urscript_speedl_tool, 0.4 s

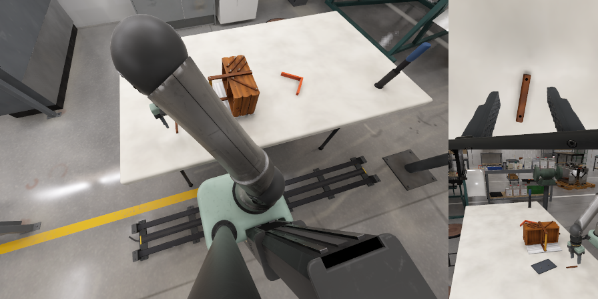R -241 598 403, 7 99 -14, -89 0 -45, 56. Base. Camera 663, 0 91 40, 100 0 0

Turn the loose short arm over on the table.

speedl(in_tool([0.002, -0.006, -0.006, -0.05, -0.31, 0.51]), a=5)
rq_move(126)
set_base([0.000, 0.000, 0.000])
